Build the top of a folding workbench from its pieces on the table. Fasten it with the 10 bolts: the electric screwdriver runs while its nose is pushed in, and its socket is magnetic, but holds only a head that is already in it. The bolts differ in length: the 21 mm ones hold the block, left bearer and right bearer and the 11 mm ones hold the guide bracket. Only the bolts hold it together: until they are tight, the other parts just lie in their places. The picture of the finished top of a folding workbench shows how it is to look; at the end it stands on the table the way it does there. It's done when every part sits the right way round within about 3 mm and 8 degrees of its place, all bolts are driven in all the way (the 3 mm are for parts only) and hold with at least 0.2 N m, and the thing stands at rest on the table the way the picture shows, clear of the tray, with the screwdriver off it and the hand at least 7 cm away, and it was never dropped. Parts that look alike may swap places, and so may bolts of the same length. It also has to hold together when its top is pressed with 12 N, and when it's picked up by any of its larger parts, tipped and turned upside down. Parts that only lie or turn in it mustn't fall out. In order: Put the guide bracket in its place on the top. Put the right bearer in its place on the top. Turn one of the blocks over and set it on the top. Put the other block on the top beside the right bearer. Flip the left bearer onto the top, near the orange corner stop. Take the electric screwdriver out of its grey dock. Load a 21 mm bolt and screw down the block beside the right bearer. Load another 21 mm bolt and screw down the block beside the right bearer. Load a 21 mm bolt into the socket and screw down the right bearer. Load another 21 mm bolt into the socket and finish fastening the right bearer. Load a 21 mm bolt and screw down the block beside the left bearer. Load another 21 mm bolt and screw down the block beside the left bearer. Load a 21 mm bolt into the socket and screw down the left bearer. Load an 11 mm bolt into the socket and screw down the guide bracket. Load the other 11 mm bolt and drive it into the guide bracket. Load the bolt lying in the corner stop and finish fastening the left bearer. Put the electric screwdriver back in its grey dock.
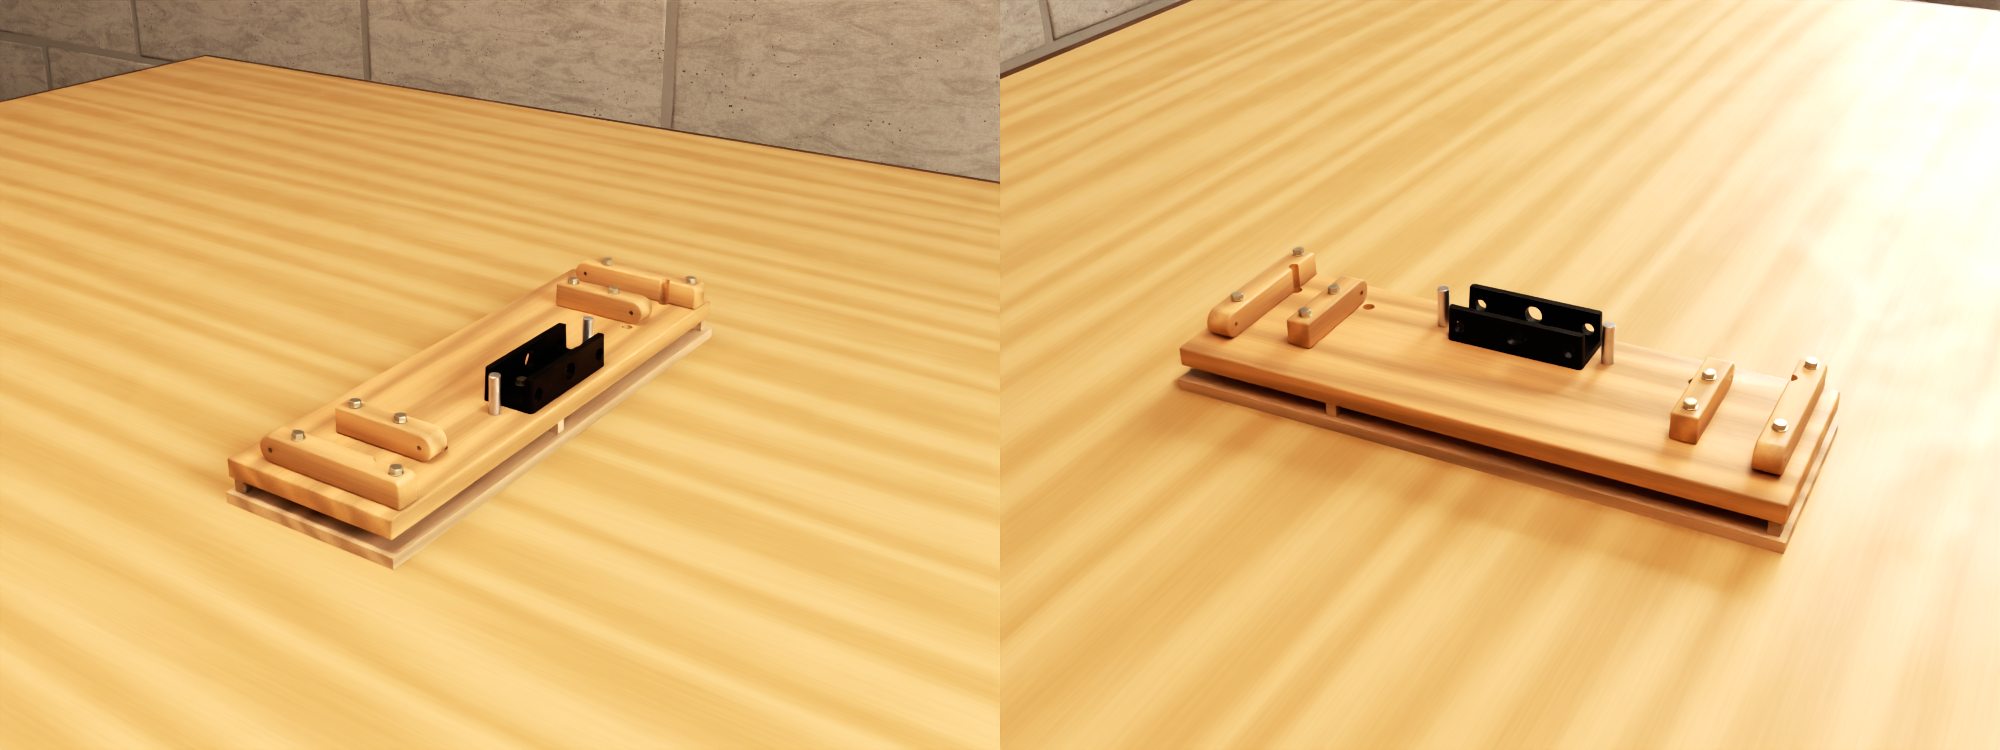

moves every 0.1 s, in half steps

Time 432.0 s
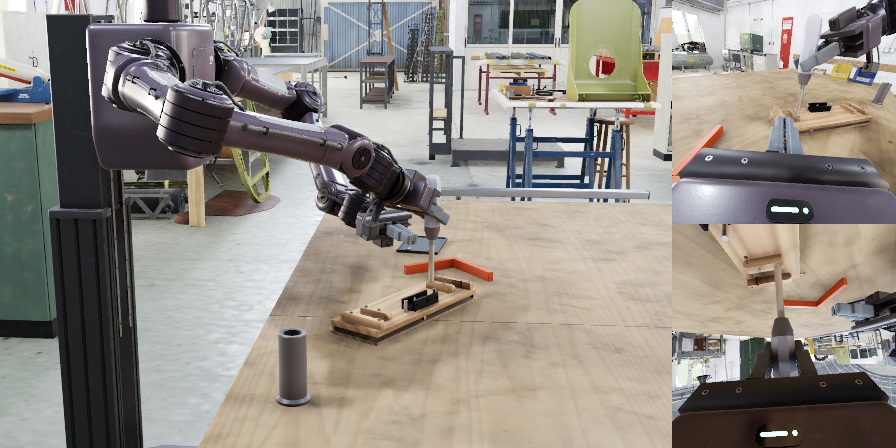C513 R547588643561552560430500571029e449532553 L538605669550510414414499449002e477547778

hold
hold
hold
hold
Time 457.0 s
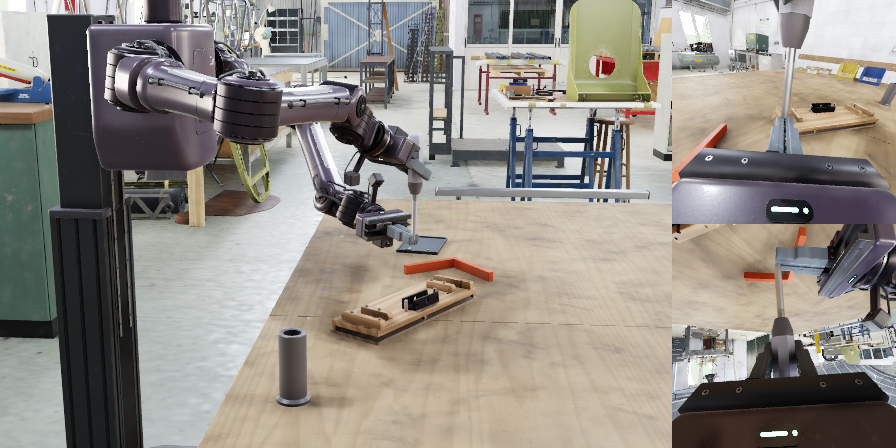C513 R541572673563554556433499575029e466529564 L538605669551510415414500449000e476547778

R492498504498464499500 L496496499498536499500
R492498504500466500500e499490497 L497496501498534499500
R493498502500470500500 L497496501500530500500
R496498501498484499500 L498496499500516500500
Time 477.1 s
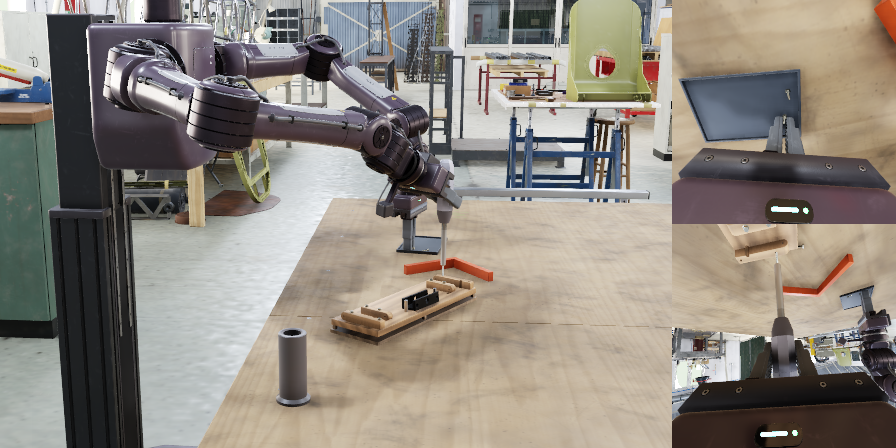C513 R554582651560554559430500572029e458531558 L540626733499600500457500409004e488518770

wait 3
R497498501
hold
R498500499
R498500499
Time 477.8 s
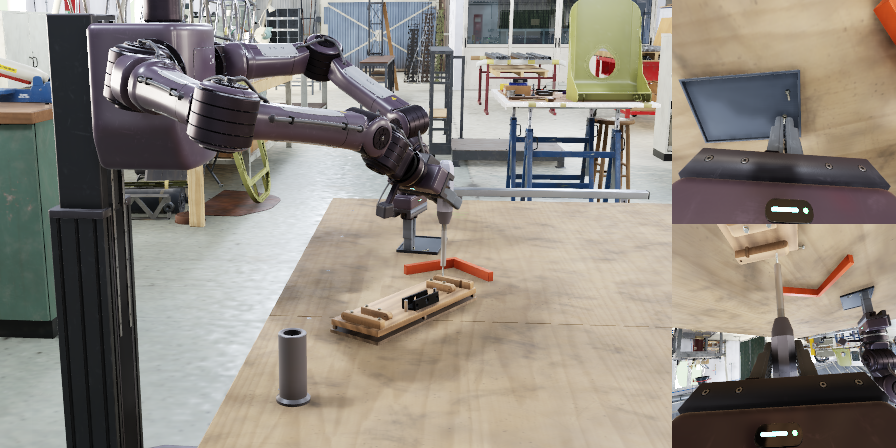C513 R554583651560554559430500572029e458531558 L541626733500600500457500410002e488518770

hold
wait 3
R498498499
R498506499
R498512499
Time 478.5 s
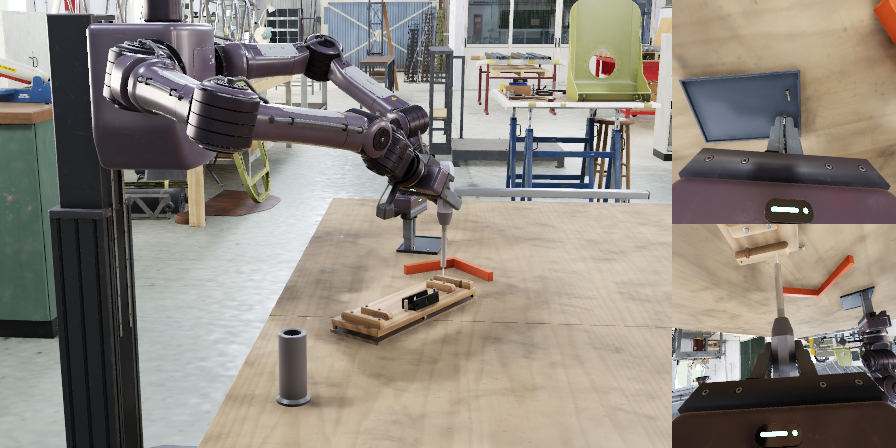C513 R554583651560554559430500572029e458532558 L541626733500600500457500410002e488518770

R497510501
R497506501
R498504499
R498502499
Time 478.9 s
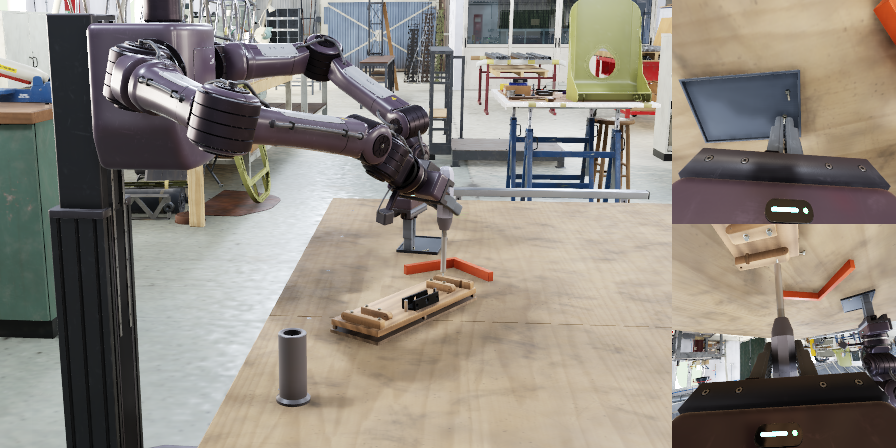C513 R554586651560554559430500572029e458533559 L541626733500600500457500410002e488518770

hold
hold
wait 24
L496500501
R498500499 L496488499
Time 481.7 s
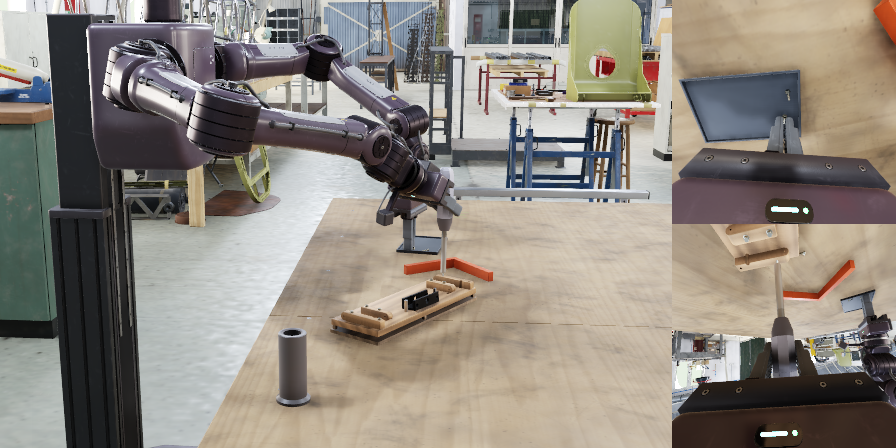C513 R554586651560554559430500572029e458533559 L541626733500600500457500409002e488518770

R496502499 L495468494498502499500
R494508498 L498452474490506493500
R492512498 L498448451479510487500
R492512498 L499458435467516477500
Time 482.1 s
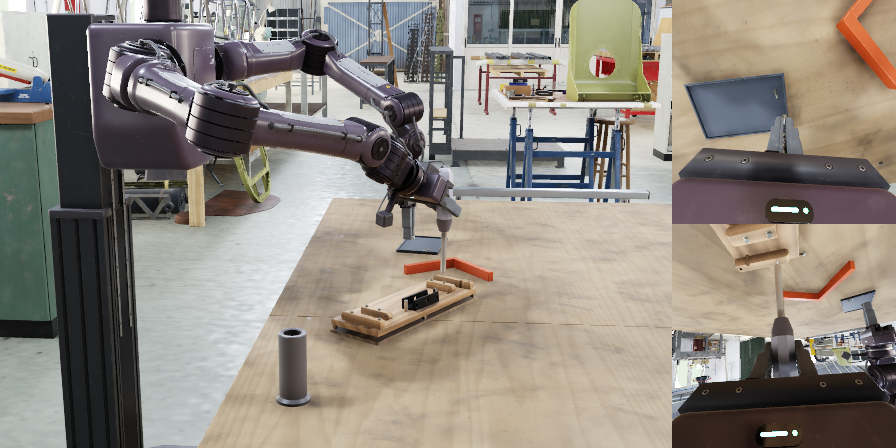C513 R553586651561553559430500572029e458533558 L540619729503600494455497411002e485515775

L501468423458522468500
L498476418453526462500
R496510499 L497480415450524457500
L495482415451522456500
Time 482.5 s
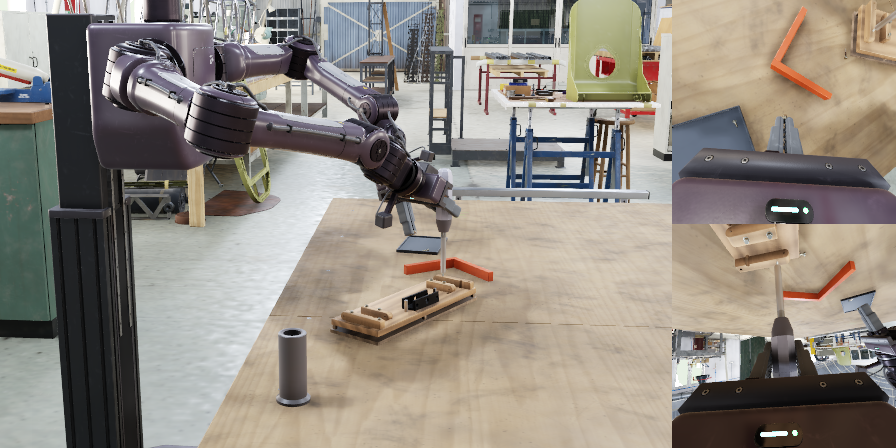C513 R553586651561553559430501572029e458533558 L540612710525587457435482426002e473520787

R496510499 L495482415454522452500e468536524
R496512499 L497482415455518450500
L497484415455516449500
L496486417460514448500
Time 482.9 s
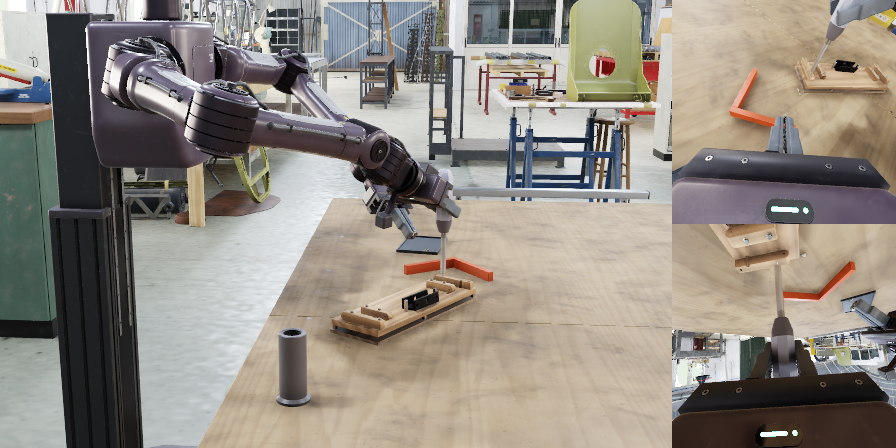C513 R553587651561553559430501572029e458533558 L539608691542553427419486443002e469529790

R497510497 L497484422461510450500
L497486428470506461500
L495490436481502473500e531546459
R494510498499500502500 L495492448488500484500
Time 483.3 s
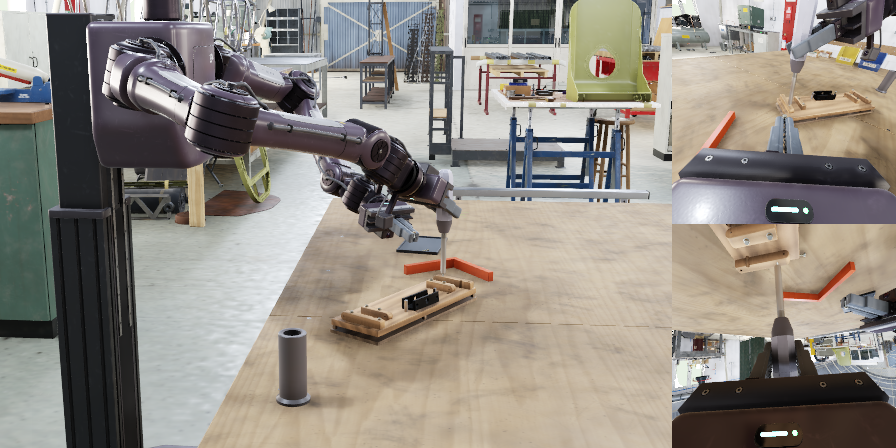C513 R553587651561553559430500572029e458533558 L539606676549524416414497449002e474541783

L495494463
R494510498 L496496480
hold
R496512499 L498500499
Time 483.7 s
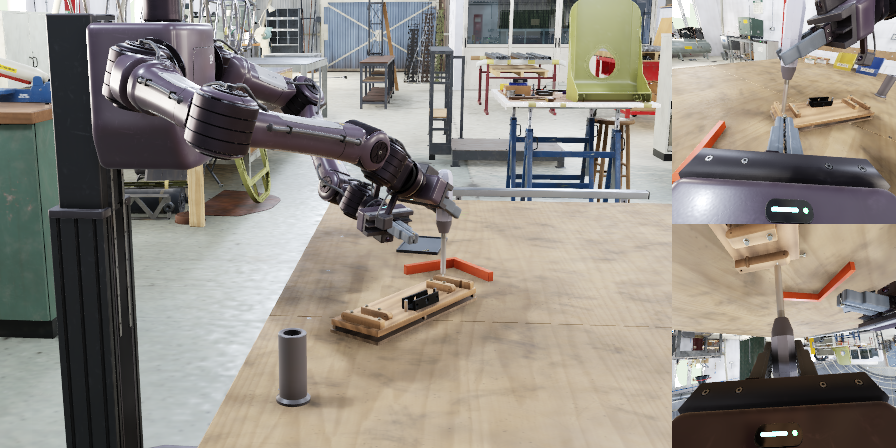C513 R553587651561553559430500571029e458534558 L538605670550519415414500449002e476543780

hold
hold
hold
R494510498
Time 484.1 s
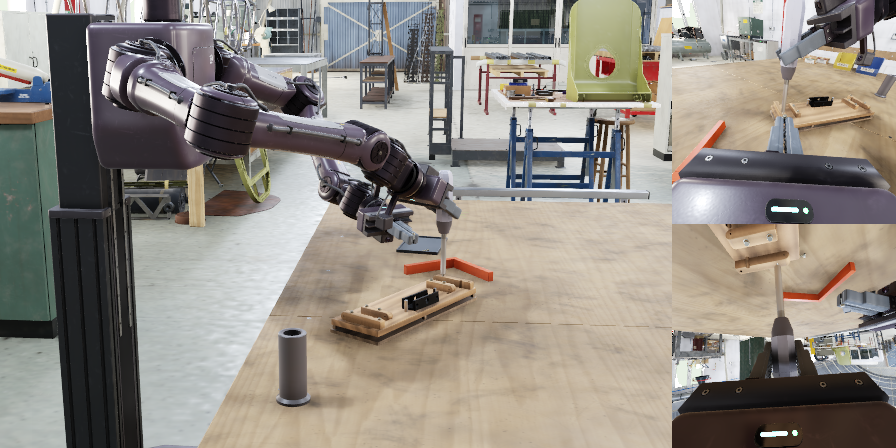C513 R553587651561553559430500571029e458534558 L538605670550519415414499449002e476543780

R494512498
hold
hold
hold
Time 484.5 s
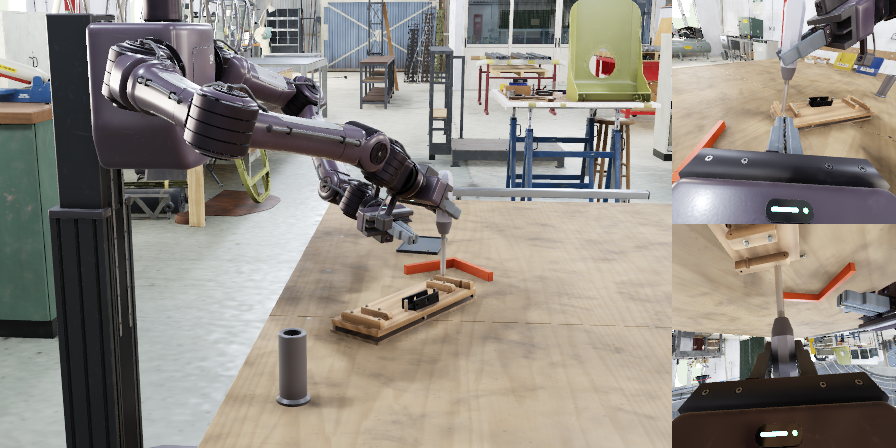C513 R553587651561553559430500572029e458534558 L538605670550519415414499449002e476543780

hold
hold
hold
hold
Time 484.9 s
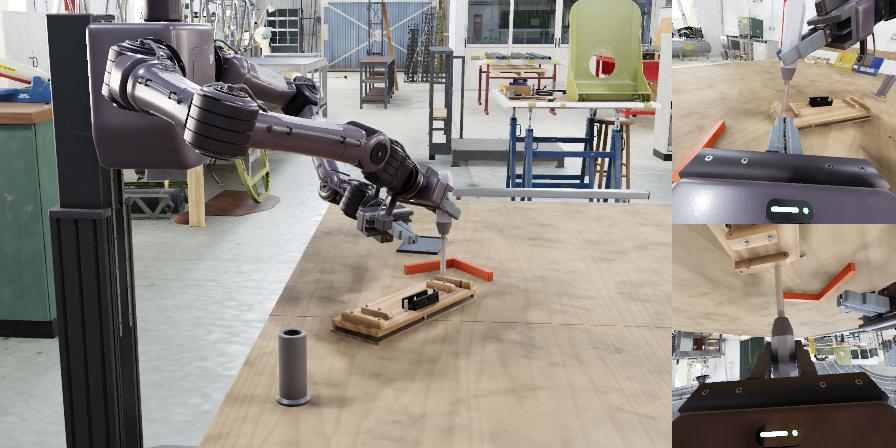C513 R553587651561553559430500572029e458534558 L538605670550519415414499449002e476543780

R496512499
hold
hold
hold
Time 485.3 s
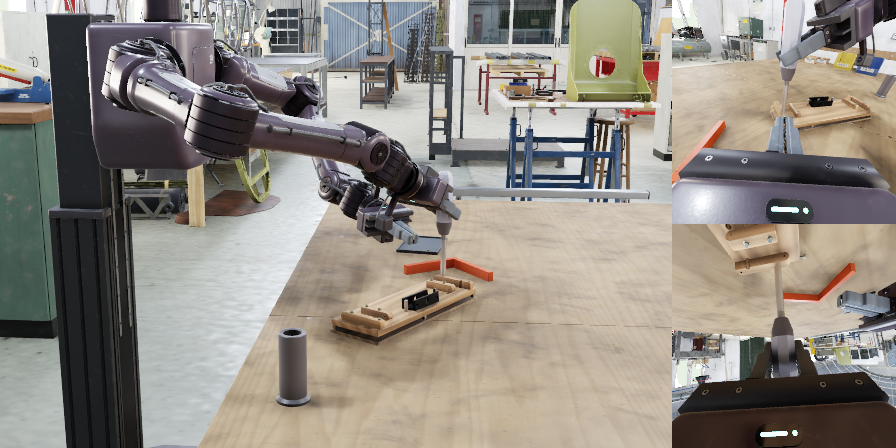C513 R553588651561553559430500571029e458534558 L538605670550519415414499449002e476543780

hold
hold
R494510498
hold
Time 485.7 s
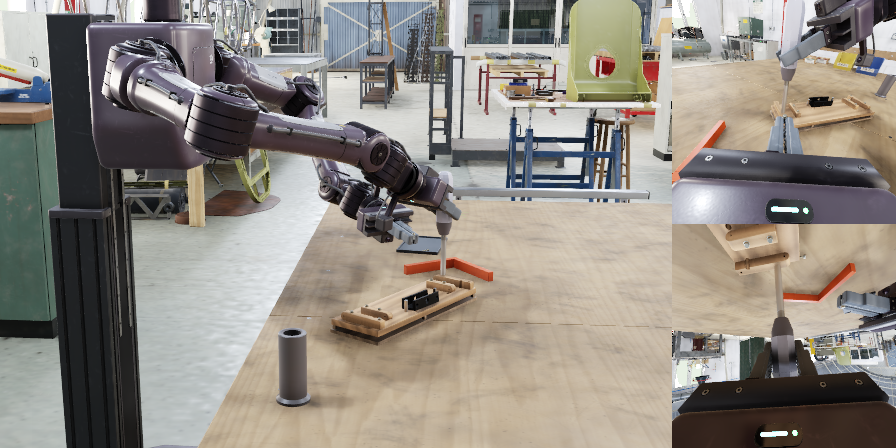C513 R553588651561553559430500572029e458534558 L538605670550519415414499449002e476543780

hold
R496510499
hold
hold
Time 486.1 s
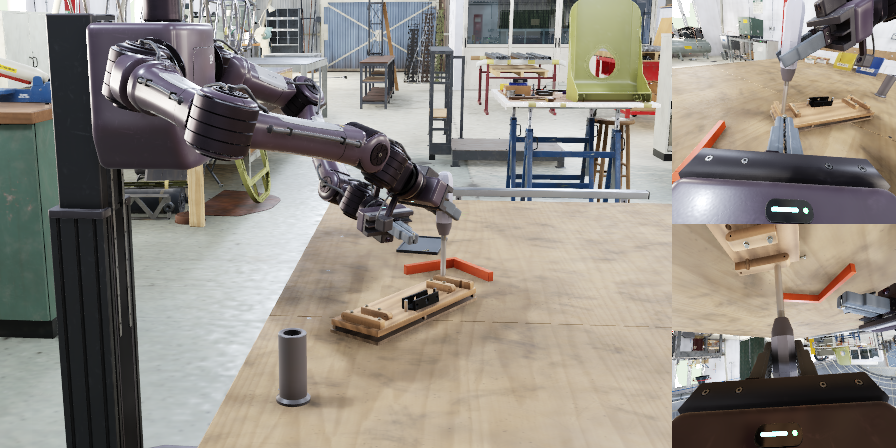C513 R553588651561553559430500572029e458534558 L538605670550519415414499449002e476543780

hold
hold
hold
hold
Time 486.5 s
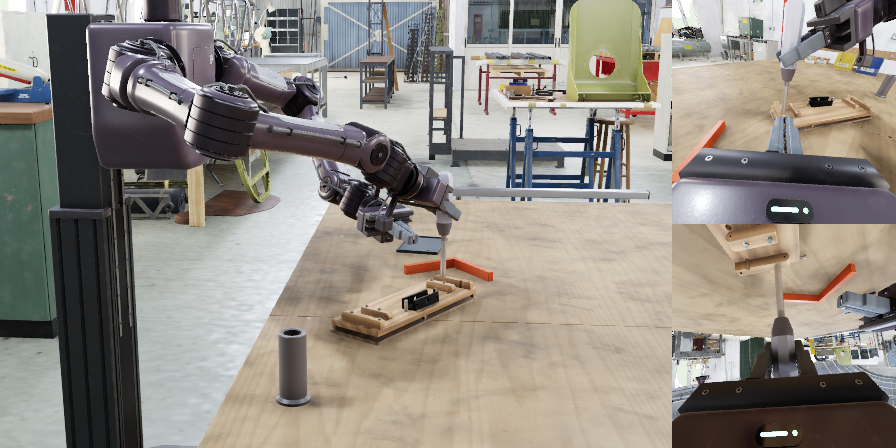C513 R553588651561553559430500572029e458534558 L538605670550519415414499449002e476543780

hold
hold
hold
hold
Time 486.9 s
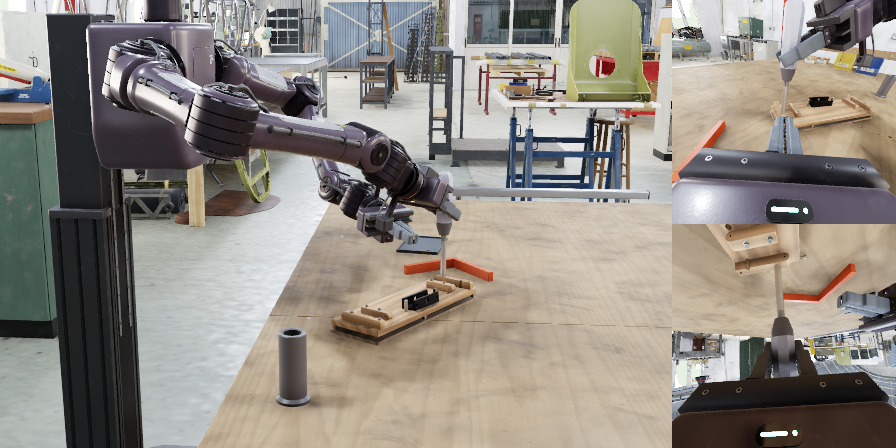C513 R553588651561553559430500571029e458534558 L538605670550519415414499449002e476543780

hold
hold
hold
hold
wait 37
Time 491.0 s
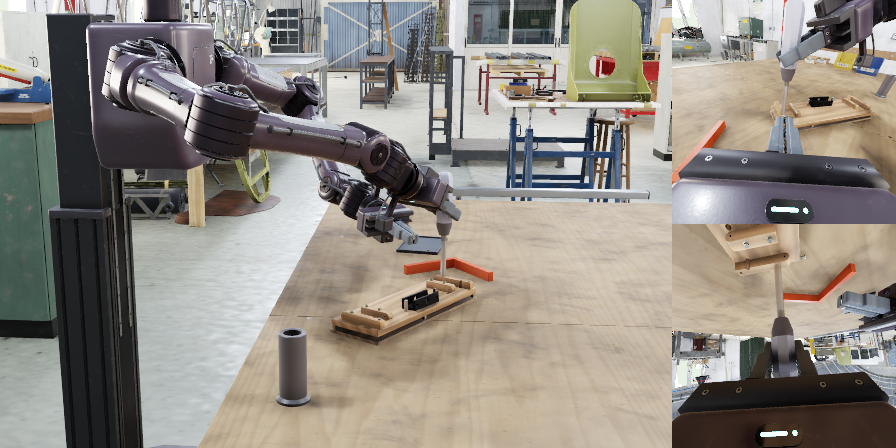C513 R553588651561553559430500572029e458534558 L538605670550519415414499449002e476543780

hold
hold
hold
hold
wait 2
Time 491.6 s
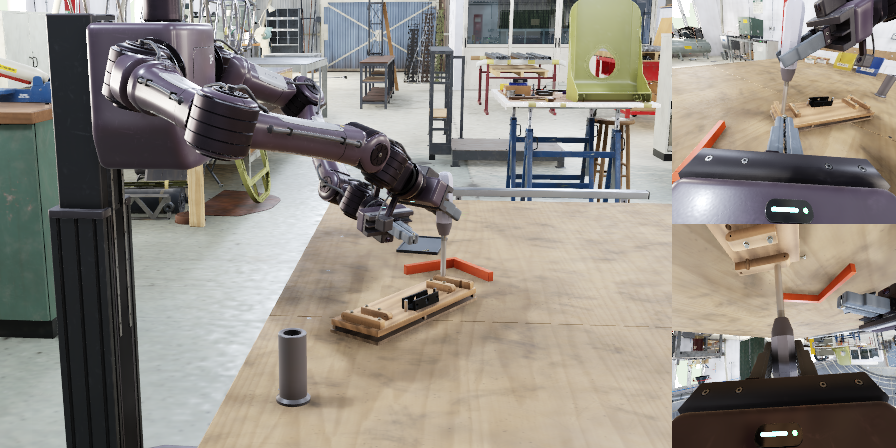C513 R553588651561553559430500572029e458534558 L538605670550519415414499449002e476543780

hold
hold
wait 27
R498506499497500503500
R503502505494500506500
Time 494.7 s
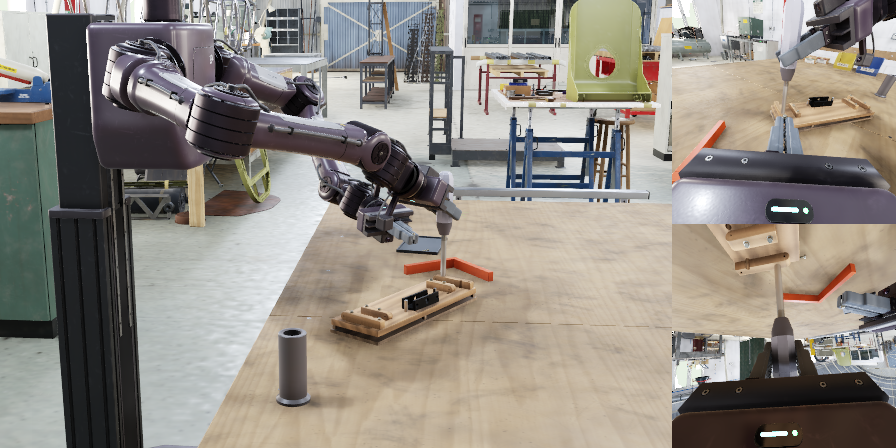C513 R554588651560554559430500571029e458534559 L538605670550519415414499449002e476543780

R507502511489500509500
R511504518484500512500
R514506523481500515500
R515508526478500518500
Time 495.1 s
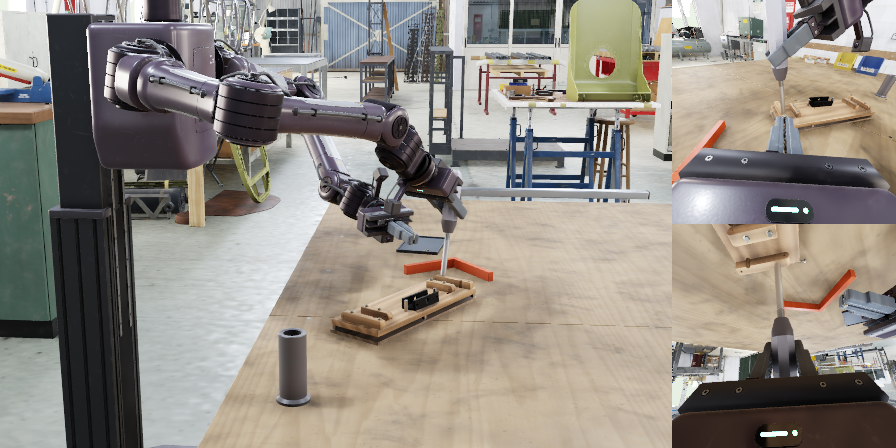C513 R557589655553568551430502571029e467530565 L538605670550519415414499449002e476543780

R515508526476500518500
R513508525478500516500
R509500519484500512500
R503486511e520480529
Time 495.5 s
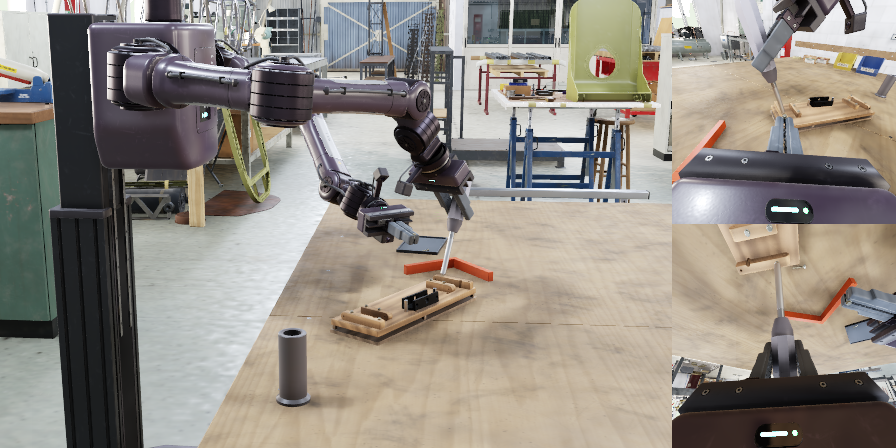C513 R560590660545580540429504571029e477525578 L538605670550519415414499449002e476543780

R498470506
R489456507506502495500
R479444514511502491500
R462438520517502486500
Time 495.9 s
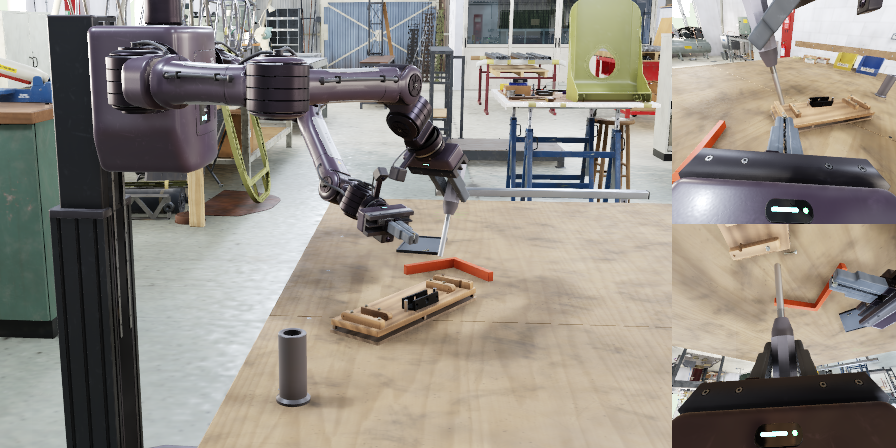C513 R558582662548577542430504572029e476522576 L538605670550519415414499449002e476544781

R451436525522502482500
R442438530525502479500
R442444530525502480500
R449458528519502485500e477508474
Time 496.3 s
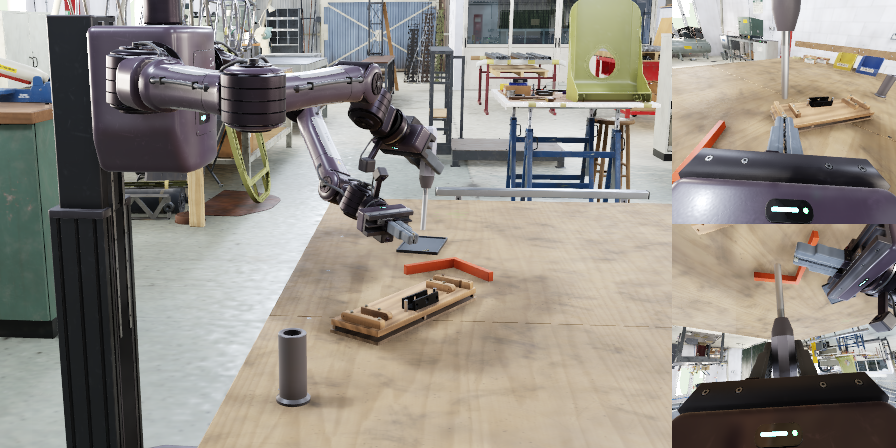C513 R545568669560559554432501574029e468525566 L538605670550519415414499449002e476544780

R461476526514500490500
R473496519508500494500
R486508512
R495512503
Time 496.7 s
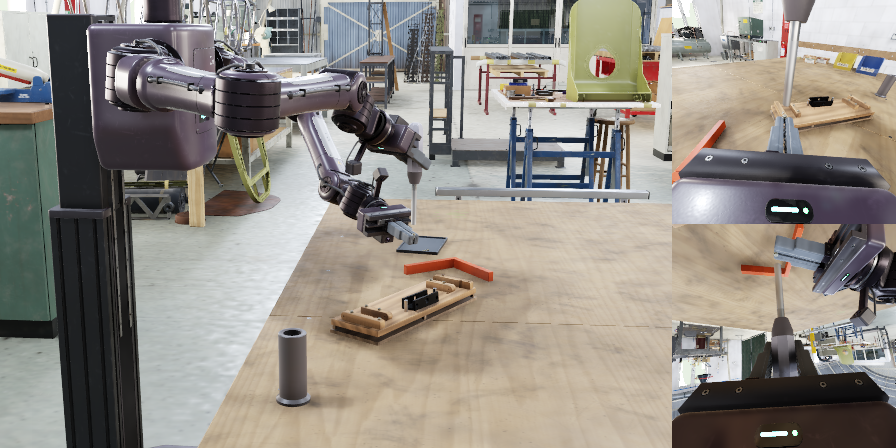C513 R541567673562554557433500574029e466527564 L538605670550519415414499449002e476543780

R498510499
hold
hold
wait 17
R498502499
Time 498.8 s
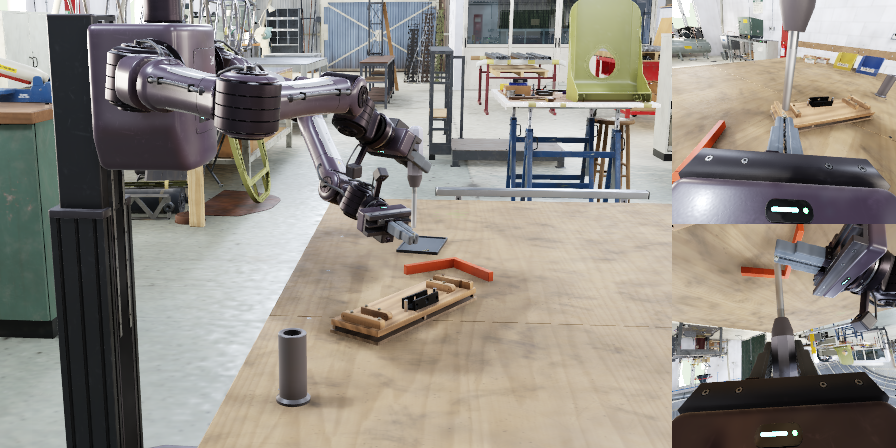C513 R541569673562554557433500574029e466528564 L538605670550519415414499449002e476543780

R501508498
R501508498502500501500
R499506497
hold
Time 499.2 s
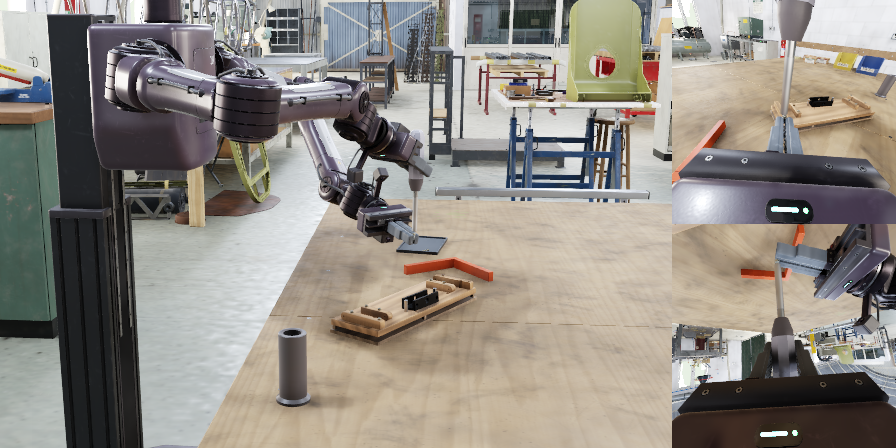C513 R542571673562554557433499574029e466529564 L538605670550519415414499449002e476543780

R496500499
R496500499
R496502499
hold
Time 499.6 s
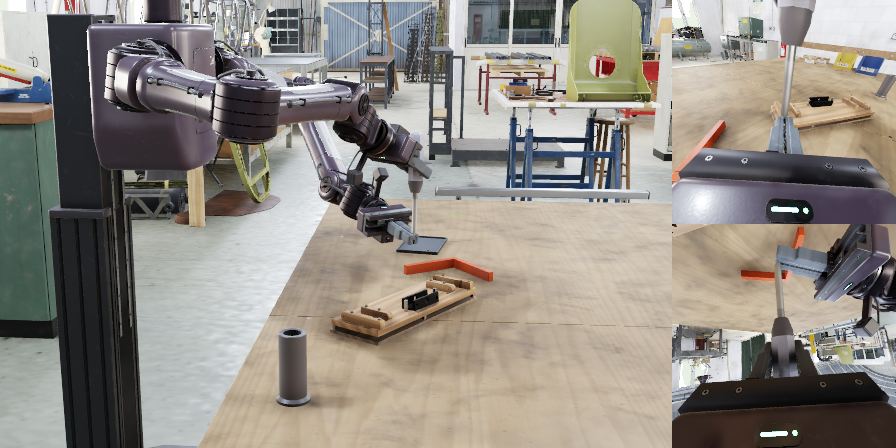C513 R542572673562554557433499574029e466529564 L538605670550519415414499449002e476543780

R497500497 L498496499
hold
hold
L498496499499500497500
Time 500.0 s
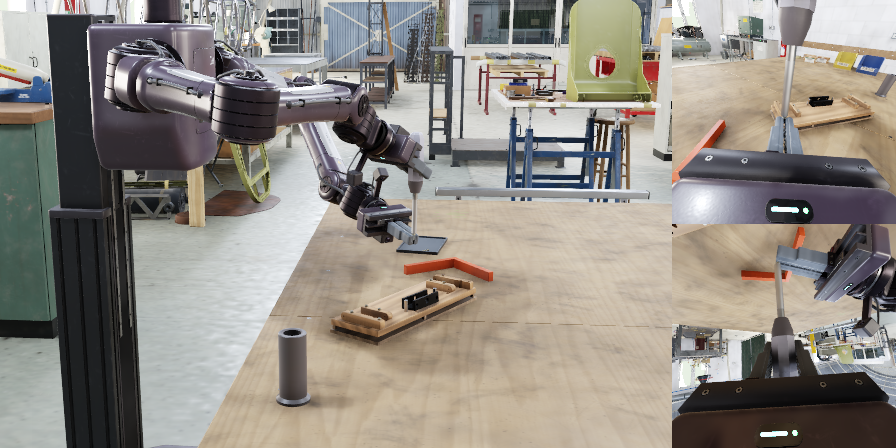C513 R541572673562553557433499574029e466529564 L538605670550519415414499449002e476543780

hold
hold
hold
hold
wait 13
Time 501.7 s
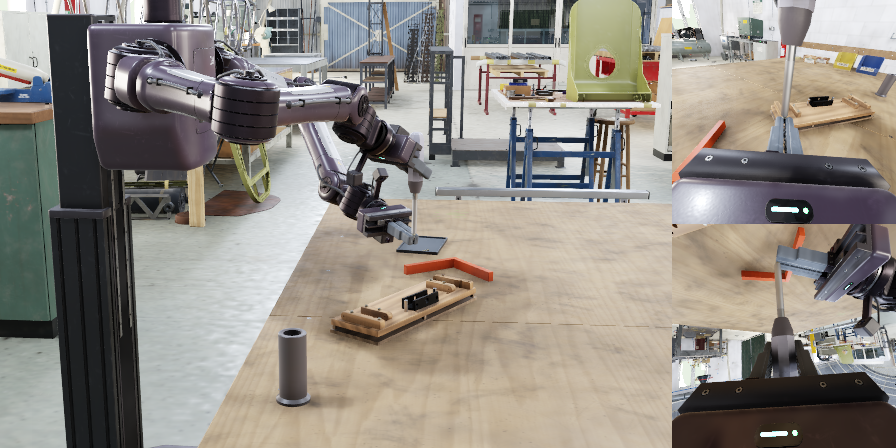C513 R541572672562554557433499574029e466529564 L538605670550519415414500449002e476544780

R498500499498506499500 L498496499498494499500
R499502497497520501500 L500496500498480499500
R499502496499532502500 L498496499500470500500
R499500496500536500500e523502526 L498496499501464498500
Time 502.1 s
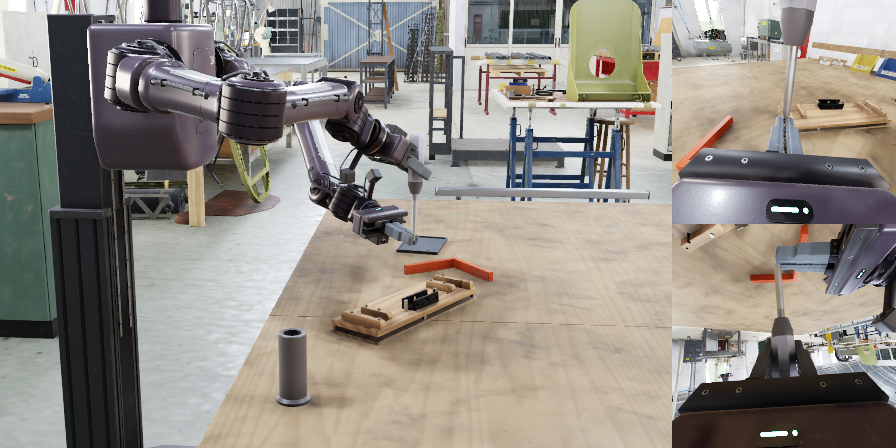C513 R542572672571554545447499584029e468530566 L538605670563519425424500436002e475546780

R499500497501528498500 L498494499499470497500
R498500499501510498500 L498496499498490499500
R497502501502490501500 L498496499498510499500
R497498503499476502500 L498498499500524500500
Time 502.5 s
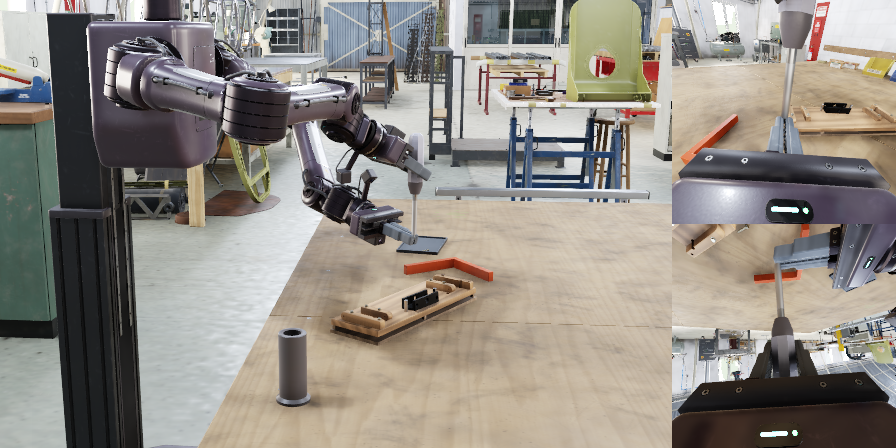C513 R542572672572554544448499586029e469530568 L538605670565518427425500433002e475548778

R494498505500466500500 L499498497501534498500
R492498504499464502500 L498498499501536498500
R492498504499464502500e491490489 L496498499500536500500
R492498506499464502500 L497498501500536500500
